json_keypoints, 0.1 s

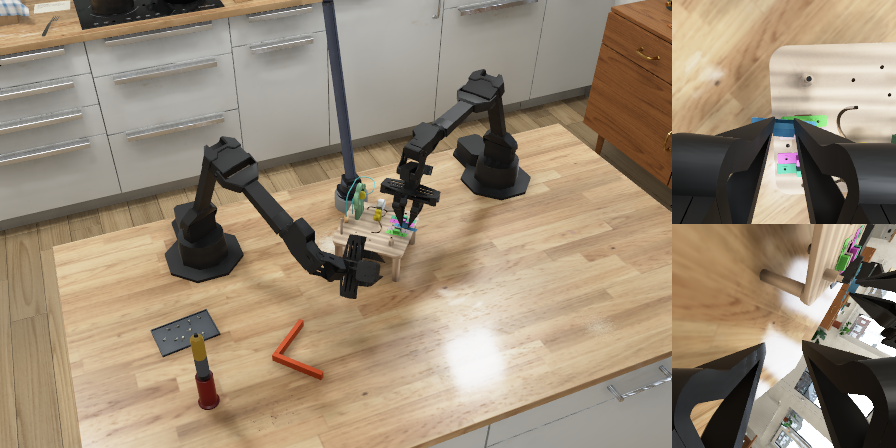R 422 -100 124, -11 86 -50, -50 39 78, 33. L 305 26 146, 10 -12 -99, -74 -68 0, 17. Camera 1589 -671 1310, -73 28 -63, 37 93 -1
{"right": {"points": [434.5, -203.4, 183.9, 434.8, -110.3, 103.7, 408.4, -89.9, 144.7]}, "left": {"points": [293.0, 40.3, 264.2, 292.0, 13.5, 145.8, 319.0, 38.4, 145.6]}}

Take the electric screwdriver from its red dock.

{"right": {"points": [426.7, -248.9, 179.3, 435.1, -154.5, 99.0, 400.3, -131.6, 148.2]}, "left": {"points": [275.4, 32.4, 263.4, 268.3, 17.0, 143.5, 290.4, 40.5, 143.5]}}
